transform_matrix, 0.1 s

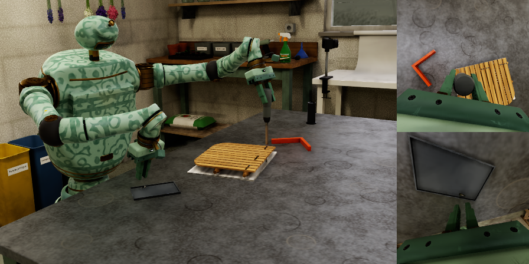R 533 -109 808, -33 -1 -94, 2 -100 0, 13. L 653 413 981, 42 -3 -91, -7 -100 0, 34. Base. Camera 1631 -921 1314, -69 68 -26, 71 71 -4
right matrix: 0.943 0.018 -0.331 0.533 0.015 -1.000 -0.011 -0.109 -0.331 0.005 -0.944 0.808; gripper: 0.013
left matrix: 0.905 -0.068 0.420 0.653 -0.062 -0.998 -0.028 0.413 0.421 0.000 -0.907 0.981; gripper: 0.034
base: 0.000 0.000 0.000

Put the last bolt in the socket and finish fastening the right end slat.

right matrix: 0.990 -0.001 -0.139 0.534 -0.002 -1.000 -0.007 -0.108 -0.139 0.007 -0.990 0.805
left matrix: 0.905 -0.068 0.421 0.653 -0.062 -0.998 -0.027 0.413 0.422 -0.001 -0.907 0.982; gripper: 0.024
